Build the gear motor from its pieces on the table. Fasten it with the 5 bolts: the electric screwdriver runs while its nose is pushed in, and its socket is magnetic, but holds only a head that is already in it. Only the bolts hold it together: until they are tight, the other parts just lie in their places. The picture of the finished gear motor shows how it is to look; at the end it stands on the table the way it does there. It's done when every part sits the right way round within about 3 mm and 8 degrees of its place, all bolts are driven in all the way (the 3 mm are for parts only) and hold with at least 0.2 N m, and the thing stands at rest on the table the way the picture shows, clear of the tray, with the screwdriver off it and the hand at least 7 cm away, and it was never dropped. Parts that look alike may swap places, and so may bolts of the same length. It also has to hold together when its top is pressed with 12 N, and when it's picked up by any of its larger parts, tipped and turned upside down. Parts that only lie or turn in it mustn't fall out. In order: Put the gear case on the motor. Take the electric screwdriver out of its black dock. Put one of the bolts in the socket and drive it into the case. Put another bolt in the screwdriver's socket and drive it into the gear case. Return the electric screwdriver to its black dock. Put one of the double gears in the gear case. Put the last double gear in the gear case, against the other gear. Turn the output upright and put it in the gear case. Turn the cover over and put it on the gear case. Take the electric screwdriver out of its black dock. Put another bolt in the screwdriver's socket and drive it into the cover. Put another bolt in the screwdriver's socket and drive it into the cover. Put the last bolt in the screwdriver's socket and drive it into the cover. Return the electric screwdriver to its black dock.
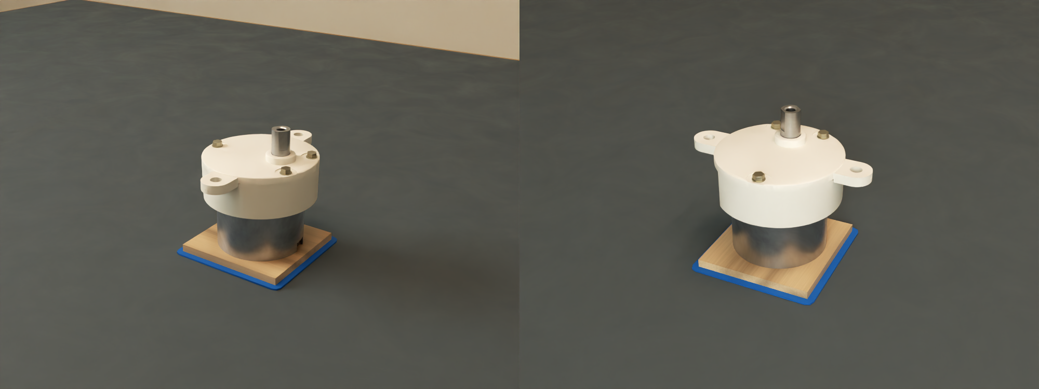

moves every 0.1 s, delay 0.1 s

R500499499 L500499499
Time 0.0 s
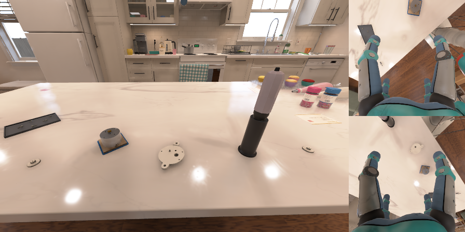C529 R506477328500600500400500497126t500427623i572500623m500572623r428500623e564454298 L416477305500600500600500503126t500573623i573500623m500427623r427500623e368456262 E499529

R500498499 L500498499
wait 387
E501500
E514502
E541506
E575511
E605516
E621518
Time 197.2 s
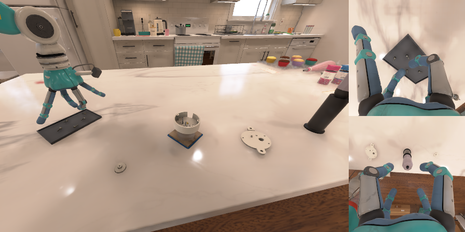C537 R609492327500600500586500450074t500456623i543500623m500543623r457500623e640450263 L424551340500600500588500452014t500514611i592500612m500486611r407500611e387474282 E495535

R501508500500506500500
R501513502500510500500
R500517503500512500500
R500522503500514500500
R500528502500514501500
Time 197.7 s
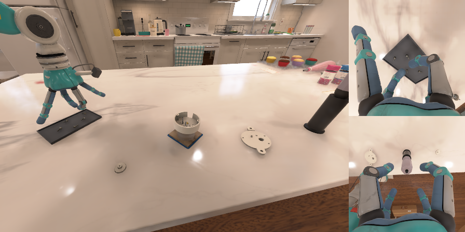C537 R610499329500600500577500436074t500456623i543500623m500543623r457500623e640453263 L423551340500600500588500452014t500514611i592500612m500486611r407500611e387474282 E495535

R499535500500510501500
R498539498
R498537498
R499531499500500500500
R500523500
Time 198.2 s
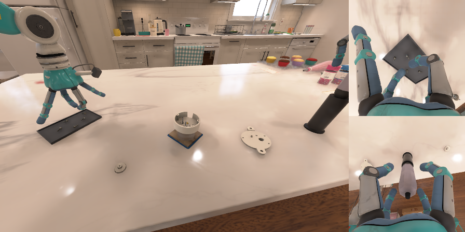C537 R609519329499600500569500428074t500456623i543500623m500543623r457500623e641459264 L423551340500600500588500452014t500514611i592500612m500486611r407500611e387474282 E495535

R501514500
R501506499
hold
hold
Rt500505500i495500500m500495500r505500500
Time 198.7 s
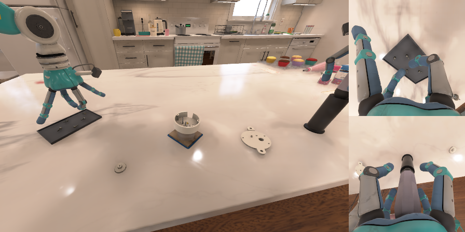C537 R609525329499600500569500428074t500456623i543500623m500543623r457500623e641461265 L423551340500600500588500452014t500514611i592500612m500486611r407500611e387474282 E495535

hold
Rt500505500i495500500m500495500r505500500
Rt500505500i495500500m500495500r505500500
Rt500506500i495500500m500495500r505500500
Rt500506500i495500500m500495500r505500500
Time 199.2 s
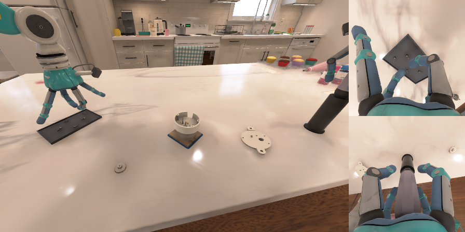C537 R609525329499600499569500428061t500463624i537500623m500537623r463500623e641461265 L424551340500600500588500452014t500514611i592500612m500486611r407500611e387474282 E495535

Rt500506500i495500500m500495500r505500500
Rt500506500i495500500m500495500r505500500
Rt500506500i495500500m500495500r505500500
Rt500506500i495500500m500495500r505500500
Rt500506500i495500500m500495500r505500500
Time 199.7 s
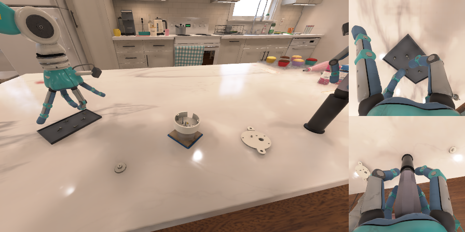C537 R609525329499600499569500428042t500474623i529500623m500529623r471500623e641461265 L424551340500600500588500452014t500514611i592500612m500486611r407500611e387474282 E495535

Rt500506500i495500500m500495500r505500500
Rt500506500i495500500m500495500r505500500
Rt500506500i495500500m500495500r505500500
Rt500501500i495500500m500495500r505500500
Rt500500499i494500500m500495500r505500500
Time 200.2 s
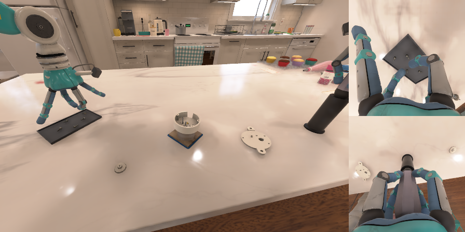C537 R609525329499600500569500428030t500480624i523500624m500523624r478500623e641461265 L424551340500600500588500452014t500514611i592500612m500486611r407500611e387474282 E495535

Ri499500500m500499500r505500500
Ri500500499r506500499
Rt500510496i486500494m500487494r512500495
Rt500522488i468500481m500469481r528500482
Rt500531479i457500466m500459467r539500467
Rt500532477i457500463m500458464r540500464
Ri457500464
Rm500459465
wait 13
Rm501459465
Rm501459465
Rm501459465
Rt500531478m501459465
Rm501459465
Rm501459465
Rm501459465
Rm501459465
Rm501459465
Rm501459465
Rm501459465
Rm501459465
Rm501459465
Rm501459465
Rm501459465
Rm501459465
Rm501459465
Rm501459465
Rm501459465
Rm501459465
Rm501459465
Rm501459465
Rm501459465
Rm501459465
Rm501459465
Rm501459465
Rm501459465
Rm501459465
Rm501459465
Rm501459465r540500464
Rm501459465
Rm502459465
Rm502459465
Rm502459465
Rm502459465
Rm502459465
Rm502459465
Rm502459465
Rm502459465
Rm502459465
Rm502459465
Rm502459466
Rm502459466
Rt501530479m502459466
Rm502459465
Rm502459466
Rm502459466
Rm502459466
Rm502459466
Rm502459466
Rm502459466
Rm502459466
Rm502459466
Rm502459466
Rm502459466
Rt501530479m502459466
Rt501530479m502459466
Rt501530479m502459466
Rt501530479m502459466
Rt501530479m502459466
Rt501530479m502459466
Rt501530479m502459466
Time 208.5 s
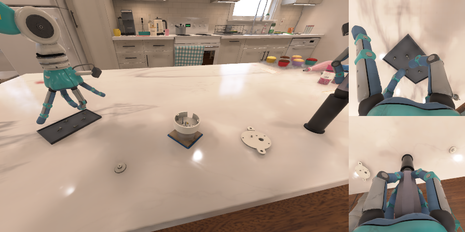C537 R609525329499600500569500428025t500481622i520500623m500520622r482500622e641461265 L423551340500600500588500452014t500514611i592500612m500486611r407500611e387474282 E495535

Rt501530479m502459466
Rt501530479m502459466
Rt501530479m502459466
Rt501530479m502459466
Rt501530479m502459466
Rt501530479m502459466
Rt501530479m502459466
Rt501530479m502459466
Rt501530479i457500463m502459465
Rt501530479m503459465
Rt501530479m503459465
Rt501530479m503459465
Rt501530479m503459465
Rt501530479m503459465
Rt501530479m503459465
Rt501530479m503459465
Rt501530479m503459465
Rt501530479m503459465
Rt501530479m503459465
Rt501530479m503459465
Rt501530479m503459465
Rt501530479m503459465
Rt501530479m503459465
Rt501530479m503459465
Rt501530479m503459465
Rt501530479m503459465
Rt501530479m503459465
Rt501530479m503459465
Rt501530479m503459465
Rm503459466
Rm503459466
Rt501530479m503459465
Rt501530479m503459465
Rt501530479m503459465
Rt501530479m503459465
Rt501530479m503459465
Rt501530479m503459465
Rt501530479m503459465
Rt501530479m503459465
Rt501530479m503459465
Rt501530479m503459465
Rt501530479m503459465
Rt501530479m503459465
Rt501530479m503459465
Rt501530479m503459465
Rt501530479i457500462m503459465
Rt501530479m503459465
Rt501530479m503459465
Rt501530479m503459465
Rt501530479m503459465
Rt501530479m503459465
Rt501530479m503459465
Rt501530479m503459465
Rt501530479m503459465
Rt501530479m503459465
Rt501530479m503459465
Rt501530480m503459465
Rt501530480m503459465
Rt501530480m503459466
Rt501530480m503459466
Rt501530480m503459466
Rt501530480m503459465
Rt501530480m503459465
Rt501530480m503459466
Rt501530480m503459466
Rt501530480m503459466
Rt501530480m503459466
Rt501530480m503459466
Rt501530480m503459466
Rt501530480m503459466
Rt501530480m503459466
Rt501530480m503459466
Rt501530480m503459466 L500499499500501500500
Rt501530480m503459466 L500500498500503500500
Rt501530480m503459466 L500502498500506500500
Rt501530480m503459466 L499505498500508500500
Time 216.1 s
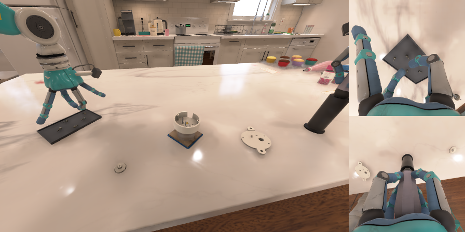C537 R609525329499600500569500428025t500481623i520500623m500520623r482500622e641461265 L424552340500600500587500451014t500514611i592500612m500486611r407500611e387474282 E495535

Rt501530480m503459466 L499507497500510500500
Rt501530480m503459466 L499509497500512500500
Rt501530480m504459466 L499509497500513500500
Rt501530480m504459466 L499511498500511500500
Rt501530480m504459465 L499513498500508500500
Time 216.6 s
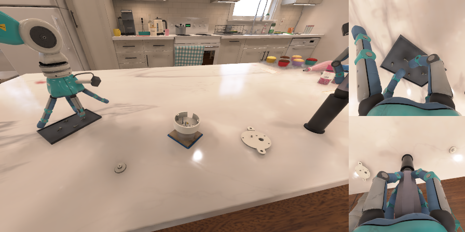C537 R609525329499600500569500428025t500481623i520500623m500520623r482500622e641461265 L423557339500600499574500433014t500514611i592500612m500486611r407500611e387478282 E495535

Rt501530480m504459466 L500512499
Rt501530480m504459465 L500509499501502501500
Rt501530480m504459466
Rt501530480i457501461m504459465r539501464 L500500499500500500500
Rt501530480m504459465
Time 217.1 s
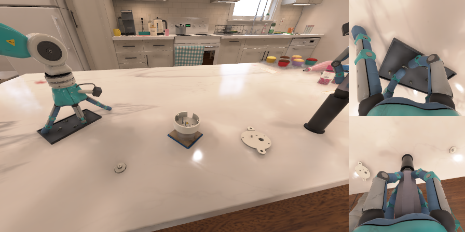C537 R609525329499600500569500428025t500481623i520500623m500520623r482500622e641461265 L423563339499600500570501428013t500513611i592500612m500486611r407500611e388480282 E495535

Rt501530480i457501462m504459465
Rt501530480m504459465
Rt501530480m504459465
Rt501530480m504459465
Rt501530480m504459465
Rt501530480m504459465 Lt500501501
Rt501530480m504459465
Rt501530480m504459465
Rt501529480m504459465
Rt501529480m504459465
Rt501530480m504459465
Rt501530480m504459465
Rt501529480m504459465 Lm500499501
Rt501529480m504459465
Rt501529480m504459465
Rt501529480m504459465
Rt501529480m504459465
Rt501529480m504459465 Lt500502501
Rt501529480m504459465
Rt501529480m504459465
Rt501529480m504459465
Rt501529480m504459465
Rt501529480m504459465
Rt501529480m504459465
Rt501529480m504459465 Lt500499501m500501501
Rt501529480m504459465 Lt500496500m500505500
Rt501529480m504459465 Lt500495500
Rt501529480m504459465 Lt500495500m500505500
Rt501529480m504459465 Lt500495500m500505500
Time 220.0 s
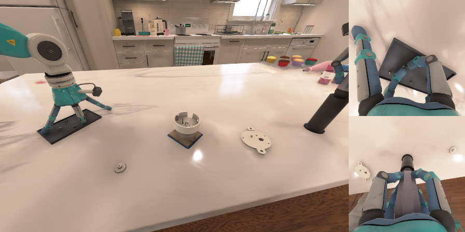C537 R609525329499600500569500428025t500481622i520500623m500520622r482500622e641461265 L423563339499600500570500429006t500510611i592500612m500490611r407500611e388480282 E495535

Rt501529480m504459465 Lt500496500m500505500
Rt501529480m504459465 Lt500495500m500505500
Rt501529480m504459465 Lt500499499m500502498
Rt501529480m504459465 Lt500498497i502500498m500504496r499500499
Rt501529480m504459465 Lt500498497i501500499r501500500
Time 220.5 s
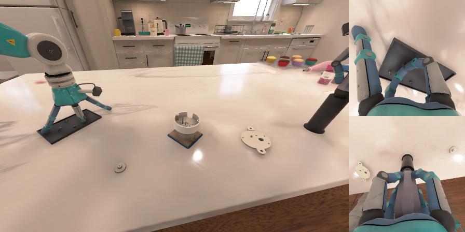C537 R609525329499600500569500428025t500481622i520500623m500520622r482500622e641461265 L423562339499600500570500429000t500506611i592500612m500494611r407500611e388480282 E495535

Rt501529480m504459465 Lt500496498i499500500m500506496r501500501
Rt501529480m504459465 L500498499t500495498i499500501m500507496r502500501
Rt501529480m504459465 Lt500495497i499500501m500508495r503500502
Rt501529480m504459465 Li498500501m500509494
Rt501529480m504459465 Lt500494496i497500502m500510493r505500504
Rt501529480m504459465 Lt500493495m500511492r506500504
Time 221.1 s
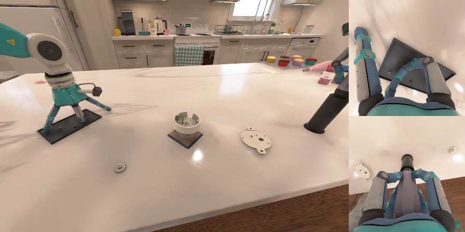C537 R609525329499600500569500428025t500481622i520500623m500520622r482500622e641461265 L423562339499600500570500429000t500505611i590500614m500494611r409500613e388480282 E495535

Rt501529480m504459465 Li494500504
Rt501529480m504459465 Lm500511491
R500490499t501529480m504459465 L500493500r506500504
R500480499t501529480m504459465 L500485500i494500504e497489500
R500465499t501529481i456501461m504459466 L504476497501502500500i494500503r506500503
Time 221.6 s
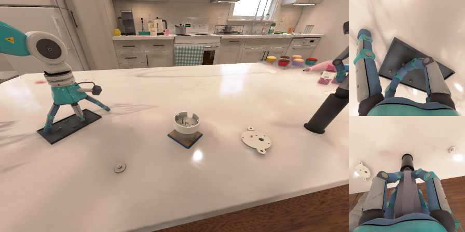C537 R609522329499600499569500428025t500481622i520500623m500520623r482500622e641460264 L423560339499600500570500429000t500505611i584500618m500494611r415500617e388478282 E495535

R500454498t501529480m504459465 L511470492500506500500i496500502r506500503
R501448498t501529480m504459465e498482498 L520470485500512500500i497500502r506500503
R501448499t501529480i457501462m504459465 L530475477500518499500i496500502r505500503
R494451499499499502500t501529480m504459465 L535479473500522499500r505500502
R485456500498499504500t501529480m504459465 L537480471500523500500i499500500
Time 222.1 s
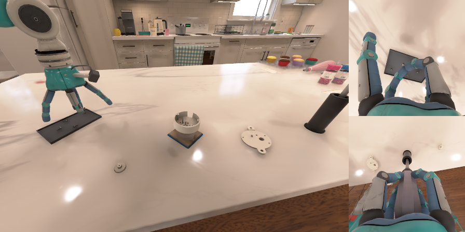C537 R609499328499600499569500428025t500481622i520500623m500520622r482500622e640453263 L433547331500600500553500415000t500505611i578500621m500494611r422500621e386471281 E495535

R470470501497497508500t501529481m504459466 L538481471500523500500i499500500
R457484502496496512500t501529481m504459466 L539482470500523500500i498500501
R450492501496495515500t501529480m504459465 L539481471500523500500
R449493500496495515500t501529480m504459465 L538479472499523499500
R449494499496495515500t501529481m504459466r539501465 L533481476500520496500
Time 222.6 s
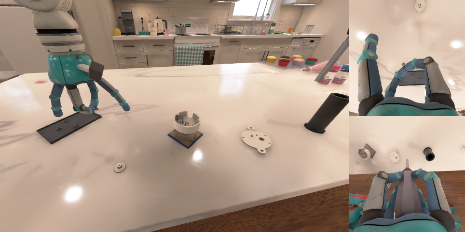C537 R589488329479598492573510432025t500481622i520500623m500520622r482500622e636453272 L454538316500600501513501401000t500505611i576500622m500494611r425500622e390466284 E495535

R447495500496495515500t501529481m504459466e487506520 L528483481501517491500
R447496501496496515500t501529481m504459466 L518490489502510486500
R448495500497496515500t501529481m504459466 L508496496502504483500
R449495500497496516500t501529481m504459466 L503499498501501482500
R450494501498496516500t501529481m504459466 L503498499501500481500
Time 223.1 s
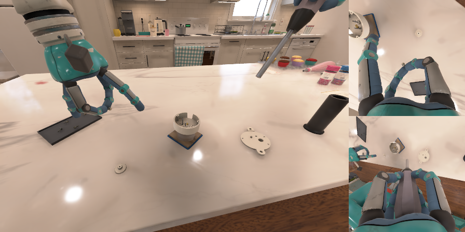C537 R557488330452586482573528438025t500481623i520500623m500520623r482500622e626460285 L465534310525597502492504400000t500505611i575500622m500494611r425500622e386468282 E495535

R451495501498496515500t501529481m505459466 L503499500502499481500
R450495500497496515500t501529481m505459466 L502500500502499482500
R450497499498496515500t501529481m505459466 L502499500502500482500
R451501498499497515500t501529481m505459466 L502499500502500483500
R455507496499498512500t501529481m505459466 L502499499501500486500
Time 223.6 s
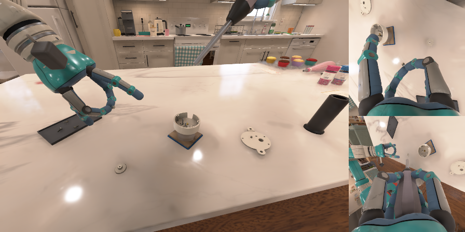C537 R532487330434570474569543441025t500481623i520500623m500520623r482500622e618467293 L468534310553585505495509401000t500505611i575500622m500494611r425500622e377475274 E495535

R461512493499499508500t501529481m505459465 L501499499501500489500
R471513492t501529481m505459465 L501499499501500494500
R481511493t501529481m505459465
R491505495t501529480m505459465 L500498499500500499500
Rt501529481m505459465 L500499499
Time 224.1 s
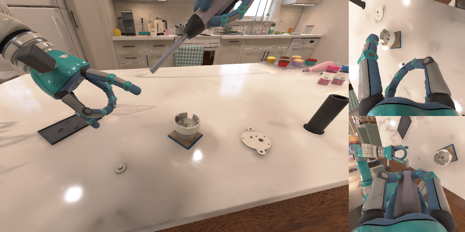C537 R515493327428563473565549442025t500481622i520500623m500520622r482500622e609475298 L468534310564577506496511401000t500505611i575500622m500494611r425500622e374479269 E495535

R500498499t501529481m505459465
Rt501529481m505459465
Rt501529481m505459465
Rt501529480m505459465
Rt501529480m505459465
Rt501529481m505459465 Lt500494495
Rt501529481m505459465
Rt501529481m505459465
Rt501529480m505459465
Rt501529480m505459465
Rt501529480m505459465
Rt501529481m505459465r538501465
Rt501529481m505459465r538501465
Rt501529481m505459466
Rt501529481m505459466
Rt501529481m505459466
Rt501529481m505459465
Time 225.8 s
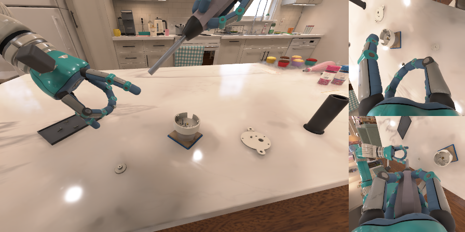C537 R515493327428563473565549442025t500481623i520500623m500520622r482500622e609475298 L468534310564576506496511401000t500505611i575500622m500495611r425500622e374480269 E495535

Rt501529481m505459465r538501466
Rt501529481m505459465r538501466
Rt501529481m505459466r538501466
Rt501529481m505459466r538501466
Rt501529481m505459466r538501466
Rt501529481m505459465r538501466
Rt501529481m505459465r538501466
Rt501529481m505459465r538501466
Rt501529481m505459465r538501466 Lm500512491
Rt501529481m505459465r538501466
Rt501529481m505459465r538501466
Rt501529481m505459465r538501466
Rt501529481m505459465r538501466
Rt501529481m505459465r538501466
Rt501529481m505459465r538501466
Rt501529481m505459465r538501466
Rt501529481m505459465r538501466
Rt501529481m505459465r538501466
Rt501529481m505459465r538501466
Rt501529481m505459465r538501466
Rt501529481m505459465r538501466
Rt501529481m505459465r538501466
Rt501529481m505459465r538501466
Rt501529481m505459465r538501466
Rt501529481m505459465r538501466
Rt501529481m505459465r538501466
Rt501529481m505459465r538501466
Rt501529481m505459465r538501466
Rt502529481m505459465r538501466
Rt502529481m505459465r538501466
Rt502529481m505459465r538501466
Rt502529481m505459466
Rt502529481m505459466
Rt502529481m505459466
Rt502529481m505459465
Rt502529481m505459465
Rt502529481m506459465
Rt502529481m506459466
Rt502529481m506459465 Lm500512490
Rt502529481m506459465r538501467
Rt502529481m506459465r538501467
Rt502529481m506459465
Rt502529481m506459465
Rt502529481m506459465
Rt502529481m506459465
Rt502529481m506459465
Rt502529481m506459465
Rt502529481m506459465
Rt502529481m506459465
Rt502529481m506459465
Rt502529481m506459465
Rt502529481m506459465
Rt502529481m506459465r537501467
Rt502529481m506459465r537501467
Rt502529481i457501461m506459465r537501467
Rt502529481m506459465r537501467
Rt502529481m506459465r537501467
Rt502529481i457501462m506459465r537501467
Rt502529481m506459465r537501467
Rt502529481m506459465r537501467
Rt502529481i457501461m506459465r537501467
Rt502529481m506459465r537501467
Rt502529481m506459465r537501467
Rt502529481i457501462m506459465r537501467
Rt502529481m506459465r537501467
Rt502529481m506459465r537501467
Rt502529481i457501461m506459465r537501467
Rt502529481m506459465r537501467
Rt502529481m506459465r537501467
Rt502529481m506459465r537501467
Rt502529481m506459465r537501467
Rt502529481m506459465r537501467
Rt502529481m506459465r537501467
Rt502529481m506459465r537501467
Rt502529481m506459465r537501467
Rt502529481m506459465r537501467
Rt502529481m506459465
Rt502529481m506459465
Rt502529481m506459465
Rt502529481m506459465
Rt502529481m506459465
Rt502529481m506459465
Rt502529481m506459465 Lt500494496
Rt502529481m506459465
Rt502529481m506459465
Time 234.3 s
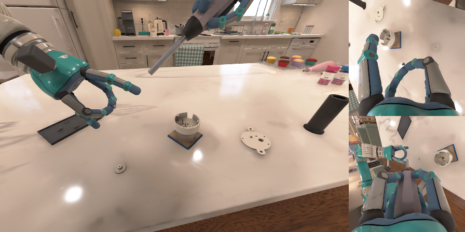C537 R515493327428563473565549442025t500481622i520500623m500520622r482500622e609475298 L468534310564576506496511401000t500505611i575500622m500495611r425500622e374480269 E495535

Rt502529481m506459465
Rt502529481m506459465
Rt502529481m506459465
Rt502529481m506459465
Rt502529481m506459465
Rt502529481m506459465
Rt502529481m506459465r537501468
Rt502529481m506459465r537501468
Rt502529481m506459465
Rt502529481m506459465r537501468
Rt502529481m506459465r537501468
Rt502529481m506459465r537501468
Rt502529481m506459465r537501468
Rt502529481m506459465r537501468
Rt502529481m506459465r537501468
Rt502529481m506459465r537501468
Rt502529481m506459465r537501468
Rt502529481m506459465r537501468
Rt502529481m507459465r537501468
Rt502529481m507459465r537501468
Rt502529481m507459465r537501468
Rt502529481m507459465r537501468
Rt502529481m507459465r537501468
Rt502529481m507459465r537501468
Rt502529481m507459465r537501468
Rt502529481m507459465r537501468
Rt502529481m507459465r537501468
Rt502529481m507459465r537501468
Rt502529481m507459465r537501468
Rt502529481m507459465r537501468 Lm500512489
Rt502529481m507459465r537501468
Rt502529481m507459465r537501468
Rt502529481m507459465r537501468
Rt502529481m507459465r537501468
Rt502529481m507459465r537501468
Rt502529481m507459465r537501468
Rt502529481m507459465r537501468
Rt502529481m507459465r537501468
Rt502529481m507459465
Rt502529481m507459465
Rt502529481m507459465
Rt502529481m507459465r536501468
Rt502529481m507459465r536501468
R496501497501499501500t502528481m507459465
R491505495503497501500t502528481m507459465
R484511492505496502500t502529481m507459465
R479514490506495502500t502529481m507459465
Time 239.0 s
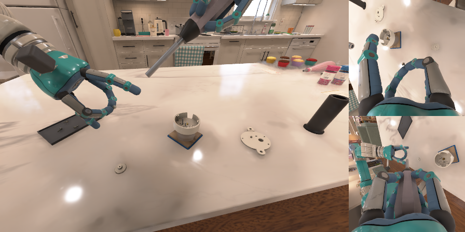C537 R513495326428563472566551444025t500481622i520500623m500520622r482500622e608476299 L468534310564576506496511401000t500505611i575500622m500495611r425500622e374480269 E495535

R478516489505495502500t502528481m507459465e490508505
R479515491504497502500t502528481m507459465r536501469 Le500496502
R483512493503498501500t502528481m507459465r536501469
R487508494t502528482m507459465r536501469
R490507495t502528482m507459465r536501469
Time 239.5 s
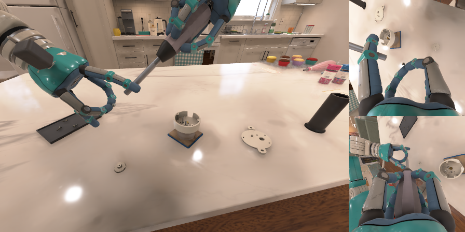C537 R501503321428563472568557453025t500481622i520500623m500520622r482500622e602480301 L468532310564576506496511401000t500505611i575500622m500495611r425500622e373477269 E495535

R491506496t502529481m507459465r536501469
R494503497t502529481m507459465r536501469
Rt502528481m507459465r536501469
Rt502528481m507459465r536501469
Rt502528482m507459465r536501469
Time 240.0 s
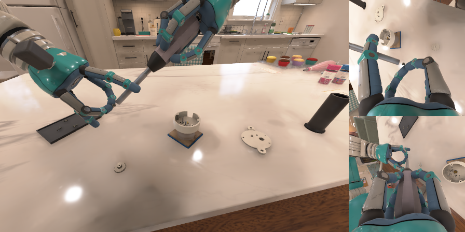C537 R498506320428563472568557453025t500481622i520500623m500520622r482500622e600482302 L468533310564576506496511401000t500505611i575500622m500495611r425500622e373478269 E495535

Rt502528482m507459465r536501469
Rt502528482m507459465r536501469
Rt502528481m507459465r536501469
Rt502529481m507459465r536501469
Rt502528482m507459465r536501469
Rt502528482m507459465r536501469
Rt502528482m507459465r536501469
Rt502528482m507459465r536501469
Rt502528481m507459465r536501469
Rt502528481m507459465r536501469
Rt502528482m507459465r536501469
Rt502528482m507459465r536501469
Rt502528481m507459465r536501469
Rt502528481m507459465r536501469
Rt502528481m507459465r536501469
Rt502528481m507459465r536501469
Rt502528481m507459465r536501469
Rt502528481m507459465r536501469
Rt502528481m507459465r536501469
Rt502528481m507459465r536501469
Rt502528481m507459465r536501469
Rt502528481m507459465r536501469
Rt502528481m507459465
Rt502528481m507459465
Rt502528481m507459465
Rt502528482m507459465r536501470
Rt502528482m507459465r536501470
Rt502528481m507459465
Rt502528481m507459465
Rt502528481m507459465
Rt502528482m507459465r536501470
Rt502528482m507459465r536501470
Rt502528481m507459465
Rt502528481m507459465
Rt502528481m508459465
Rt502528482m508459465r536501470
Rt502528482m508459465r536501470
Rt502528482m508459465r536501470
Rt502528482m508459465r536501470
Rt502528482m508459465r536501470
Rt502528482m508459465r536501470
Rt502528482m508459465r536501470
Rt502528482m508459465r536501470
Rt502528482m508459465r536501470
Rt502528482m508459465r536501470
Rt502528482m508459465r536501470
Rt502528482m508459465r536501470
Rt502528482m508459465r536501470
Rt502528482m508459465r536501470
Rt502528482m508459465r536501470
Rt502528482m508459465r536501470
Rt502528482m508459465r536501470
Rt502528482m508459465r536501470
Rt502528482m508459465r536501470
Rt502528481m508459465r536501470
Rt502528481m508459465r536501470
Rt502528482m508459465r536501470
Rt502528482m508459465r536501470
Rt502528481m508459465r536501470
Rt502528481m508459465r536501470
Rt502528481m508459465r536501470
Rt502528482m508459465r536501470
Rt502528482m508459465r536501470
Rt502528481m508459465r536501470
Rt502528481m508459465r536501470
Rt502528481m508459465r536501470
Rt502528481m508459465r536501470
Rt502528481m508459465r536501470
Rt502528481m508459465r536501470
Rt502528481m508459465r536501470
R498498499t502528481m508459465r536501470
R496499499t502528481m508459465
Rt502528481m508459465
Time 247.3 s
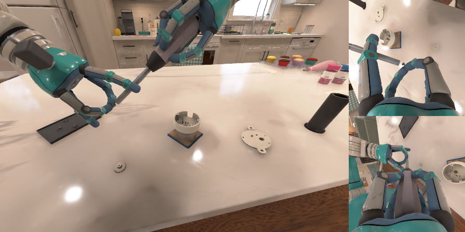C537 R497507320428563472568557453025t500481622i520500623m500520622r482500622e599482302 L468533310564576506496511401000t500505611i575500622m500495611r425500622e373478269 E495535

R499498498t502528481m508459465
Rt502528481m508459465
R500498498t502528481m508459465 L500497499
R499499498t502528481m508459465
Rt502528481m508459465
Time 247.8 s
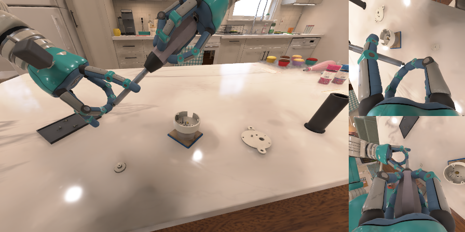C537 R496507320428563473568557453025t500481622i520500623m500520622r482500622e599482302 L468532310564576506496511401000t500505611i575500622m500495611r425500622e373478269 E495535

R500498498t502528481i457501460m508459465 L500499499
R501498498t502528481m508459465
R501498498t502528482i457501461m508459465
R500498498t502528481m508459465
Rt502528481m508459465
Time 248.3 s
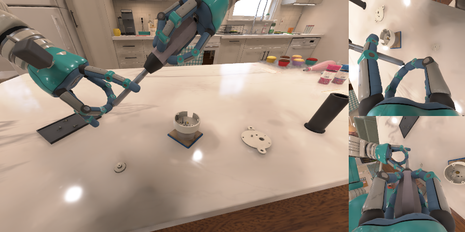C537 R496507319428563473568557453025t500481622i520500623m500520622r482500622e599482302 L468533310564576506496511401000t500505611i575500622m500495611r425500622e373478269 E495535

R500498498t502528481m508459465
R500498498t502528481m508459465 L500499499499498500500
Rt502528481m508459465 L500499499497496500500
R500498499t502528482m509459465 L500498499496495500500
Rt502528482i457501462m509459465r535501470 L500498499495495500500
R500499500t502528481m509459465r535501470 L501498499495494500500
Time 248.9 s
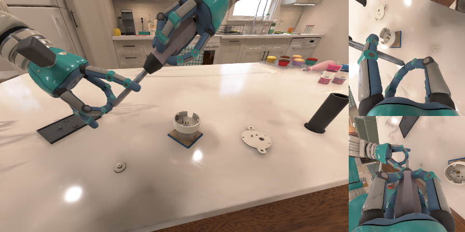C537 R496507319428563473568557453025t500481622i520500623m500520622r482500622e599482302 L468533310564577506502506400000t500505611i575500622m500495611r425500622e374477269 E495535

Rt502528481i457501461m509459465 L501498500496495500500
Rt502528481m509459465 L501498499497496499500
R499498499t502528481m509459465 L500498499498497499500
Rt502528481m509459465 L500498499499498500500
R499499499t502528481m509459465
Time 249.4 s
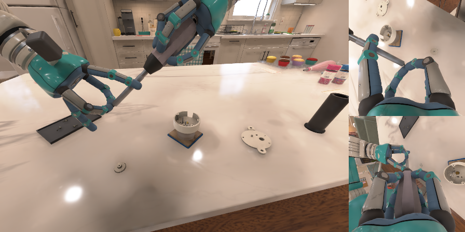C537 R496507320428563473567557453025t500481622i520500623m500520622r482500622e599482302 L468533310564576506509500400000t500505611i575500622m500495611r425500622e373477269 E495535

Rt502528481m509459465
Rt502528482m509459465
Rt502528482m509459465
Rt502528481m509459465
Rt502528481m509459465
Rt502528481m509459465
Rt502528481m509459465
Rt502528481m509459465
Rt502528481m509459465
Rt502528481m509459465
Rt502528481m509459465
Rt502528481m509459465
Rt502528481m509459465
Rt502528481m509459465
Rt502528481m509459465
Rt502528481m509459465
Rt502528481m509459465
Rt502528482m509459465
Rt502528482m509459465
Rt502528481m509459465
Rt502528481m509459465
Rt502528481m509459465
Rt502528482m509459465
Rt502528482m509459465
Rt502528482m509459465
Rt502528481m509459465
Rt502528481m509459465
Rt502528482m509459465
Rt502528482m509459465
Rt502528482m509459465
Rt502528481m509459465
Rt502528481m509459465
Rt502528482m509459465
Rt502528482m509459465
Rt502528482m509459465
Rt502528482m509459465
Rt502528482m509459465 L501499499t500497498m500507495
Rt502528482m509459465 Lt500500499m500501500
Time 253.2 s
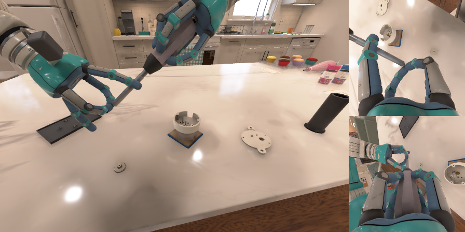C537 R496507320428563473568557453025t500481622i520500623m500520622r482500622e599482302 L468533310564577506510500401000t500505611i575500622m500495611r425500622e374477269 E495535

Rt502528481m509459465 Lt500502500m500498500
Rt502528481m509459465 Lt500503500m500497500
Rt502528481m509459465 Lt500504500m500495500
Rt502528481m509459465 Lt500504500i506500497m500495500r494500497
R500497499t502528482m509459465 Li512500494r489500495
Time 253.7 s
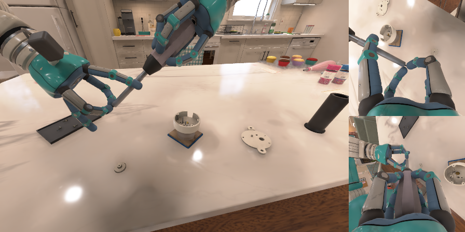C537 R496508320428563473568557453025t500481622i520500623m500520622r482500622e599482302 L468533310564577506510500400004t500509611i575500622m500491611r425500622e374477269 E495535

Rt502528482m509459465 Li514500491r485500492
Rt502528482m509459465 L497496499t500501500i513500491r489500493
Rt502528482m509459465 L492490498m500499500r490500492
Rt502528482m509459465 L484482498499499500500t500502500i506500495m500498500r493500494
Rt502528482m509459465 L476476498498498501500i506500495
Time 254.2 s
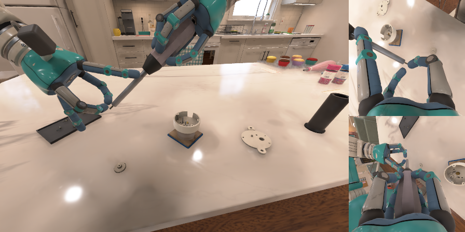C537 R496507320428563473568557453025t500481623i520500623m500520622r482500622e599482302 L465529310564577506511499401010t500512611i591500613m500488611r407500611e371475267 E495535

Rt502528482m509459465 L470479501494493505500i506500495m500498500
Rt502528482m509459465 L465488505488485509500i503500497r498500499
R502497499501500498500t502528482m509459465 L463498509484478512500i502500498
R504495499502501495500t502529482m509459465 L464505511483475514500
R507492499503502490500t502528482m509459465r535501471 L466507512484474514500
